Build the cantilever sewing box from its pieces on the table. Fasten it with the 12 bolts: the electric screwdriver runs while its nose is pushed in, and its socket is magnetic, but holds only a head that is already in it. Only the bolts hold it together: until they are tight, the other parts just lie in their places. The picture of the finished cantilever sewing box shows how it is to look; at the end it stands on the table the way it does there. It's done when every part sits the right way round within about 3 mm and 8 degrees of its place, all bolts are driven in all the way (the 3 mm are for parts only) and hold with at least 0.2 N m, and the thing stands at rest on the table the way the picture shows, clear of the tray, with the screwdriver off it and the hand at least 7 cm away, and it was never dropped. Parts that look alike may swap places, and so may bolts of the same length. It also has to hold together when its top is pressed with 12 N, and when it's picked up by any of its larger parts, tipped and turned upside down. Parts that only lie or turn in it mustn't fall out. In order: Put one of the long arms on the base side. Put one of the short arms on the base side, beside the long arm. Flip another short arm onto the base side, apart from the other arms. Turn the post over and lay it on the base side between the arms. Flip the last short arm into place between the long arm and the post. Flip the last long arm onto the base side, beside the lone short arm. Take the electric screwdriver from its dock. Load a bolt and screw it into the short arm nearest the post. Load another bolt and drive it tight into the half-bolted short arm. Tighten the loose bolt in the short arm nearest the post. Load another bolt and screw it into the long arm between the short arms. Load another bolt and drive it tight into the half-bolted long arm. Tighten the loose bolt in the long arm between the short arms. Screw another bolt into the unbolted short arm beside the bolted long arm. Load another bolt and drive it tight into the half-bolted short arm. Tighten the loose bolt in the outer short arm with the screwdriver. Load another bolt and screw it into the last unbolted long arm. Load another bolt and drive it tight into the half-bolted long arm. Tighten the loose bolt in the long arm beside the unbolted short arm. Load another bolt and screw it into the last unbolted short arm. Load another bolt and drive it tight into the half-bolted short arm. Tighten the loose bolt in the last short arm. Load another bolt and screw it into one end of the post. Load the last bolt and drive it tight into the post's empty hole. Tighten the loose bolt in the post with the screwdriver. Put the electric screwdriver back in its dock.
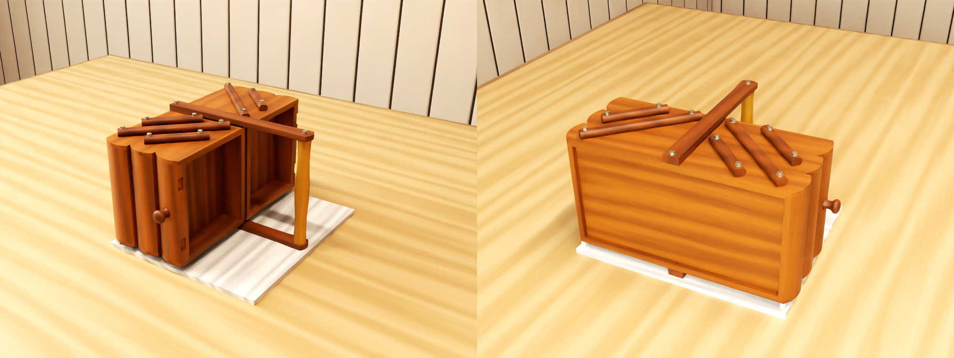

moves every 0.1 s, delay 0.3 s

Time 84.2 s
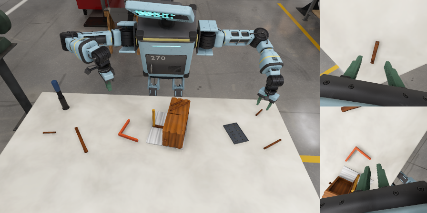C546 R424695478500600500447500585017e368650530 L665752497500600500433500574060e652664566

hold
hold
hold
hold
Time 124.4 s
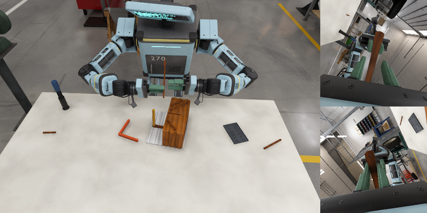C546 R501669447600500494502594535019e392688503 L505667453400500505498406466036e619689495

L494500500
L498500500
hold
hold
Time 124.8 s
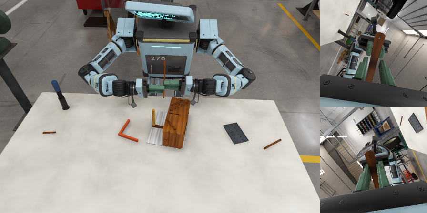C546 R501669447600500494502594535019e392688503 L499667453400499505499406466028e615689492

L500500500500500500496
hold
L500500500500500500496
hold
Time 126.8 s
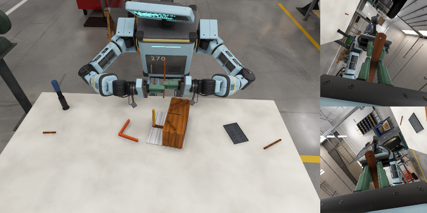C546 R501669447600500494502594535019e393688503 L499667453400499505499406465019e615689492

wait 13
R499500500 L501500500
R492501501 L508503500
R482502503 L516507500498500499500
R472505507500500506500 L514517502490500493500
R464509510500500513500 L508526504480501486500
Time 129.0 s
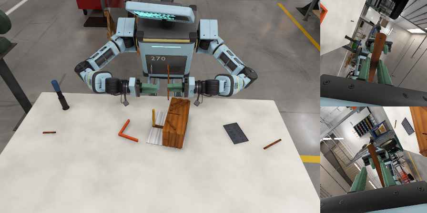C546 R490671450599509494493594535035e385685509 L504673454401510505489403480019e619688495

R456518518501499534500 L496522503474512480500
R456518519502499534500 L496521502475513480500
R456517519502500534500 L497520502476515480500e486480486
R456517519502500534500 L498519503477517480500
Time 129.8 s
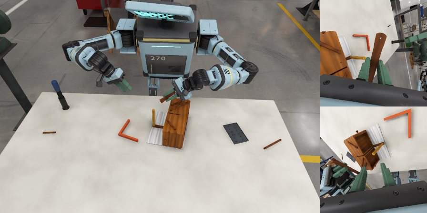C546 R451687466552586497422549539035e371660522 L502694457425566504450439562019e612673486

R466512516501499518500 L498521503486523480500
R476508511501499511500 L498518503487524480500
R487505506501500506500 L498519503489526480500
L498520503491527480500e465488490
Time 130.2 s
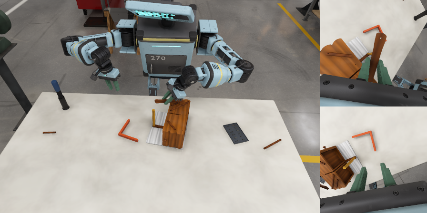C546 R431693475511599499409511540035e369655526 L501702458449586503462475589019e602666480

L498523503493527480500
L499525502495526480500
L498524502497518486500
R500500500 L498522502499509493500
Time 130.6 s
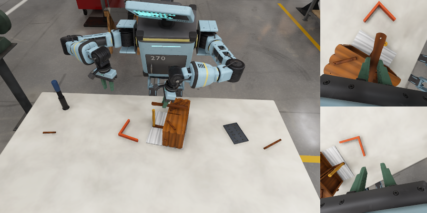C546 R424695478500600500408500540035e368656529 L500711460478598501495497600019e588661475

L499515501500503497500
hold
hold
hold
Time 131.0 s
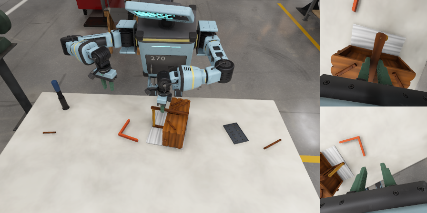C546 R424695478500600500408500540035e368656529 L500721460499600500523501597019e576662473

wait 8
L500500501
L501501503
L502503504
L502503505
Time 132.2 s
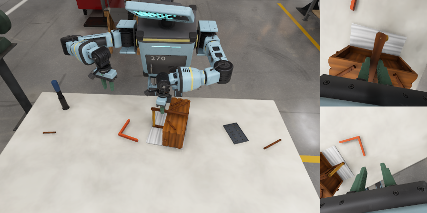C546 R424695478500600500408500540035e368656529 L500722460500600500523500597019e575663473

L502503505
L502503504
L501504504
L501505503
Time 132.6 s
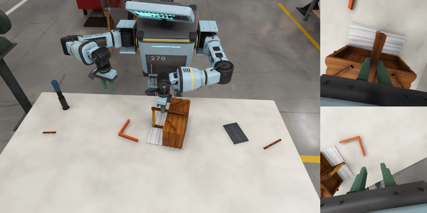C546 R424695478500600500408500540035e368656529 L500723462500600500523500597019e576663473

L501505502
L500505500
L499504500
L499503500
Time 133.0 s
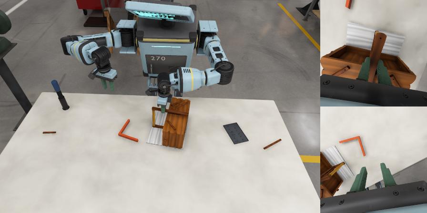C546 R424695478500600500408500540035e368656529 L501725464500600500523500597019e577664473

L500502500
L500502500e500497500
L500502500
L500500500
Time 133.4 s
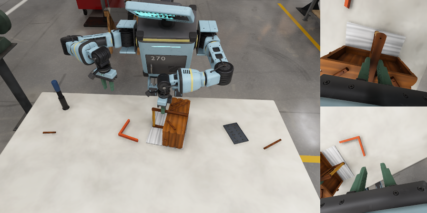C546 R424695478500600500408500540035e368656529 L501727464500600500523500597019e577665473

hold
hold
hold
hold
hold
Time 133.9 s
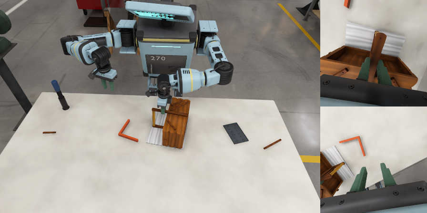C546 R424695478500600500408500540035e368656529 L501727464500600500523500597019e577665474

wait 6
L500500500500500500514
L500500499500500500505
hold
L500500500
hold
hold
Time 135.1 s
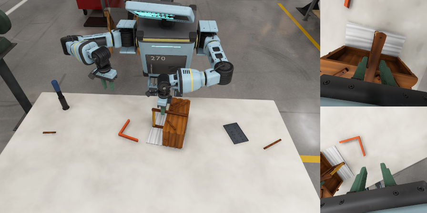C546 R424695478500600500408500540035e368656529 L501727464500600500523500597025e577665474

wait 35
L500497500
L500491500
L502486500
L506482501
L513480501
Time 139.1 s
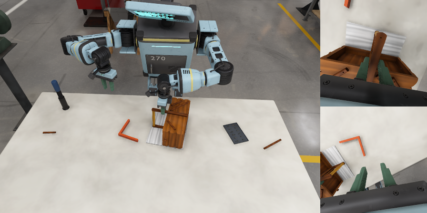C546 R424695478500600500408500540035e368656529 L501727464500600500523500597024e577664474

L524478502
L536479503
L543481503
L547483503
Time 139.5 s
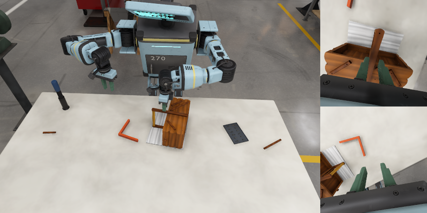C546 R424695478500600500408500540035e368656529 L503719464500600500523500597024e580661474

L549484504
L550485504
L550485504e545493524
L550486503
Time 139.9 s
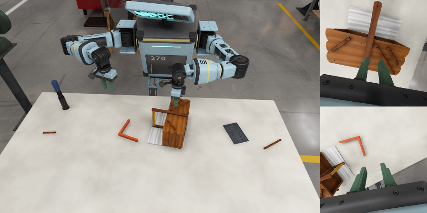C546 R424695478500600500408500540035e368656529 L521711465500600499523501597024e597657478

L550487504
L550487503500500500500
L551488504e537497535
L549489504
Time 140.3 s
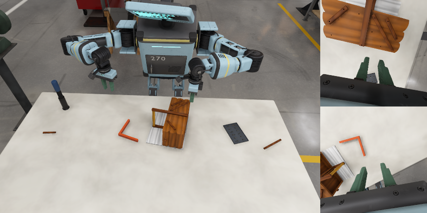C546 R424696478500600500408500540035e368656529 L543704467500600499523501597024e617655488

L546489504
L540489503
L531493503
L520495502
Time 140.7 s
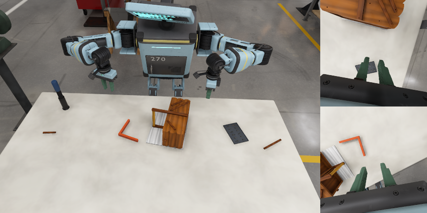C546 R424696478500600500408500540035e368657528 L565699468499600499523501597024e633655503

L509498500
hold
L500500500
hold
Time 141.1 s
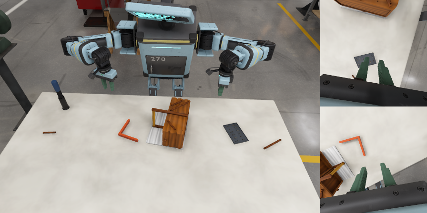C546 R424695478500600500408500540035e368657528 L578696470499600499523501597024e640656513

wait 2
B500498500
B500495500
B500491500
B500487500
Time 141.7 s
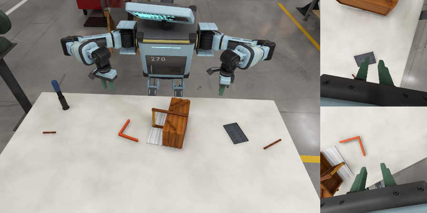C546 R424695478500600500408500540035e368657528 L579695470500600499523501597024e641656514

B500483500
B500480500
B500478500
B500475500
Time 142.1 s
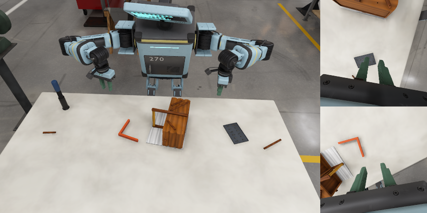C546 R421695478500600500408500540035e364657529 L576696470500600499523501597024e637656514

B500472500
B500469500
B500467500
B500466500
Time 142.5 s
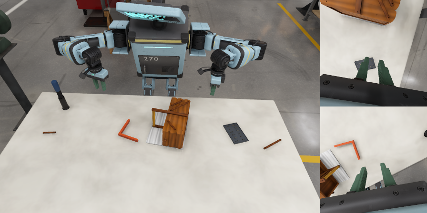C546 R411695479500600500408500540035e355657529 L566696470500600499523501597024e627656514

B500464500
B501463500
B501462500
B500461500
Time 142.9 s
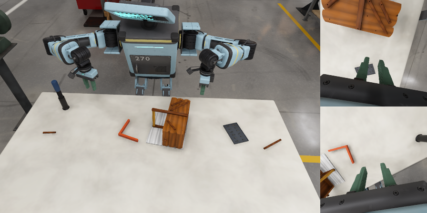C546 R397695479500600500408500540035e341657530 L552695471500600499523501597024e613656515

B500461500
B500461500
B500462500
B500462500
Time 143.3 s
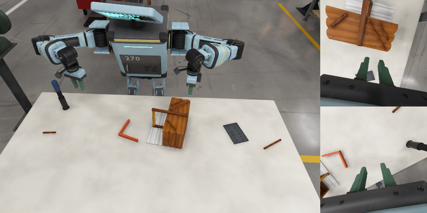C546 R381695480500600500408500540035e324657531 L535696472500600500523500597024e597656516

B500463500
B500465500
B500467500
B500469500
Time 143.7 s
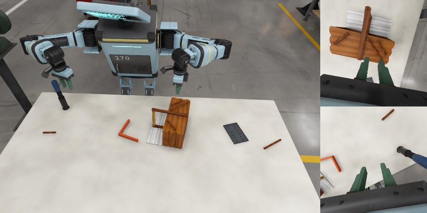C546 R364695481500600500408500540035e307657532 L519696473500600500523501597024e580656517

B500471500
B500474500
B500477500
B500480500
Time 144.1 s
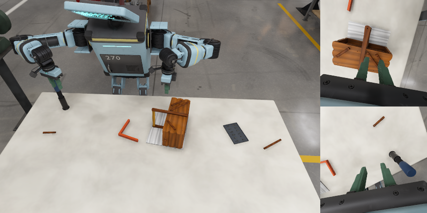C546 R349695482500600500408500540035e293657532 L504695474500600499523501597024e566656518

B500483500
B500486500
B500490500
B500494500
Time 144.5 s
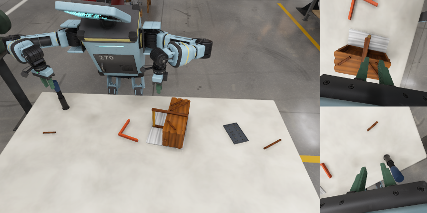C546 R339695483500600500408500540035e283657533 L494695474500600499523501597024e555656518

B500497500
hold
hold
hold
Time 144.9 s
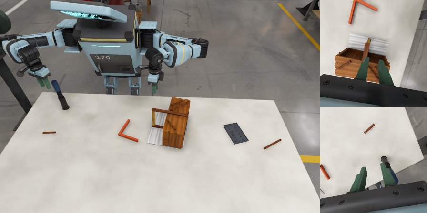C546 R334696483500600500408500540035e278657533 L489695474500600499523501597024e551656519

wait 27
R499499497
R497497493
R494506488500493500500
R491521484500482500504
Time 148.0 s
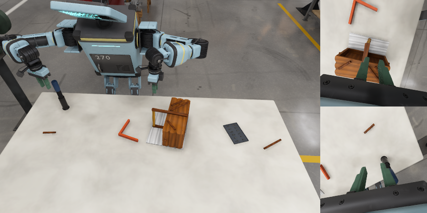C546 R334695483500600500408500540035e278657533 L489695474500600499523501597024e550656519

R490532483500473500500
R491533483500469500504
R493532485500467500500
R494530486499466500504
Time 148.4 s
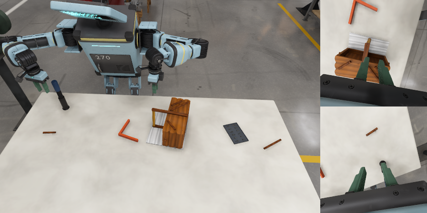C546 R331701477500600500403500523039e278658532 L489696475500600499523501597024e550656519

R494528487499466500500e502506497
R494526488499466500503
R494526488499466500500
R494528488500466501503
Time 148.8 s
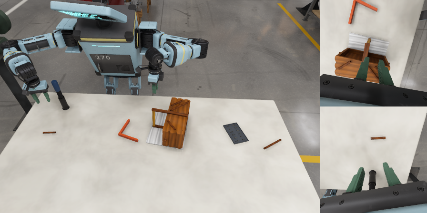C546 R328714471501600500404501474047e279664530 L489696474500600499523501597024e550656519

R494526488500466501500
R494527488500466500500
R494528488500467500500e504507493
R494530487499467500500
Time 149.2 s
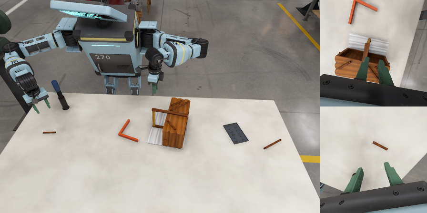C546 R325726465500600500429500430053e280667528 L489696474500600499523501597024e550655519

R494532486499467500500
R493533486500469500504
R494531489500476500500
R495526492499486500497
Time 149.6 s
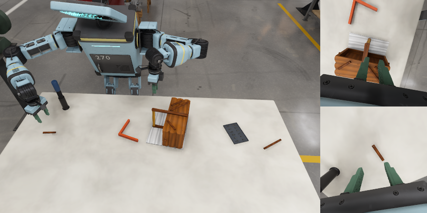C546 R323739460500600500471500404053e282671525 L489696475500600500523501597024e550656519

R497517496499493500500
hold
hold
hold
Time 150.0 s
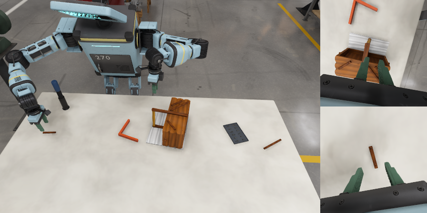C546 R320751456500600500501500400054e285676522 L489696474500600499523501597024e550656519

hold
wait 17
R502502500500500500496
R507508500
R512514500500500500496
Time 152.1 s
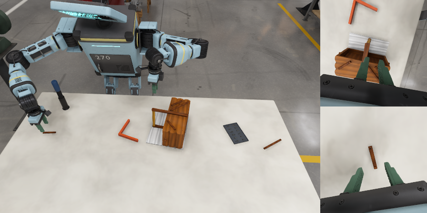C546 R320752455500600500502500400054e285677522 L489695474500600499523501597024e550656519

R515517500e508505491
R515518500500500500496
R511517500
R507516501500500500496
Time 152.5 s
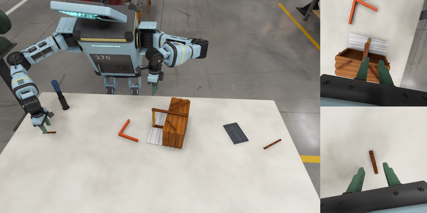C546 R324756456501600500502500400046e287678520 L489695474500600499523501597024e550656519

R504513500
R502511500500500500496
R500506500
R500501500500500500496
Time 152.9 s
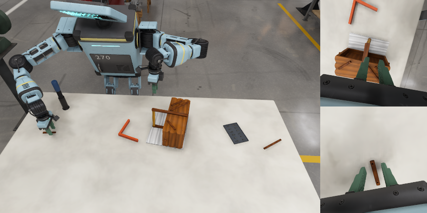C546 R328763456501600500502500400038e290681517 L489696474500600500523501597024e550655519

hold
R500500500500500500496
hold
R500500500500500500496
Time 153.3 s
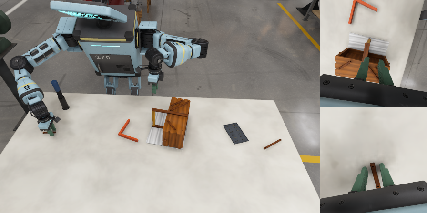C546 R329765456500600500502500400030e290683517 L489695474500600499523501597024e550655519

hold
R500500500500500500496
hold
R500500500500500500496
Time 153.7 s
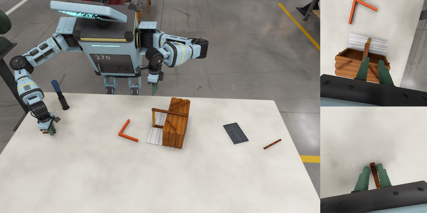C546 R329765456500600500502500400022e290683517 L489695474500600499523501597024e550655519

hold
R500500500500500500496
hold
R500500500500500500497
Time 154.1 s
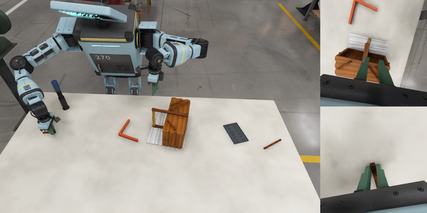C546 R329765456500600500502500400014e290683517 L489695474500600499523501597024e550655519

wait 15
L500500500500500500510
R501494500
R503485500
R510474500500503497500 L495496499500498502500
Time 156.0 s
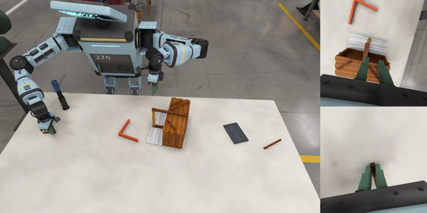C546 R329765456500600500502500400011e290683517 L489695474500600499523501597024e550655519

R518467500500509493500 L487491497500494505500
R526462500501516488500e494488503 L477488494501487509500
R531459499502520484500 L469487491503480515500
R534458499504523481500 L467487491505475519500
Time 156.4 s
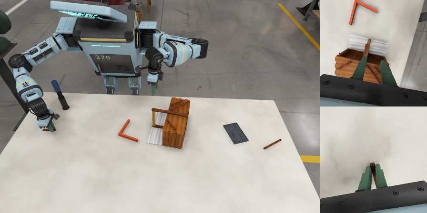C546 R332757456504600500499500400011e289680517 L487694474498600500521501598034e550655518

R535459499506525479500 L468487491507473520500
R535461499508525478500 L469489492510474520500
R534463499510524478500e497496503 L470490493511475520500e500502500
R532465499512523478500 L472490493513475520500
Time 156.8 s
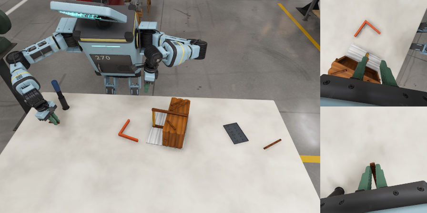C546 R345739455528596499468508405011e287676519 L474689471475597501489497599034e548655515

R531465499513523478500 L473489494514476520500
R531465499515521478500 L474489493516478520500
R530465499517519478500 L474489493518479520500
R530465498518518478500 L474490493520480520500
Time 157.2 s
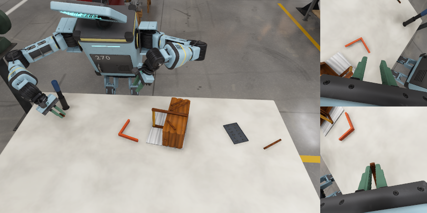C546 R360723455556583497444536425011e286675520 L461684468447585502458471586034e548656514

R530465498519517478500e502502499 L475489494521482520500
R530465499521515478500 L475488494522484520500
R531464499522513478500 L475488494524485520500
R532463500523512478500 L474489494525487519500
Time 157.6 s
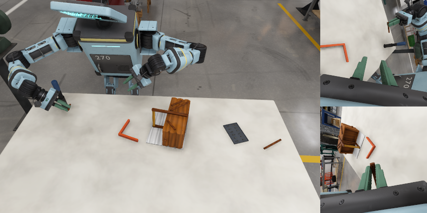C546 R373708454579561496444570456011e286677520 L450680465424565504448436558034e548660514

R533460500524510477500 L474488493525489519500e494510492
R534459499524508478500 L472488493526491519500e491516489
R537460499523505479500e517519487 L471488493527493519500e487529486
R537462499520503482500e522527485 L468488493527495519500e481537484
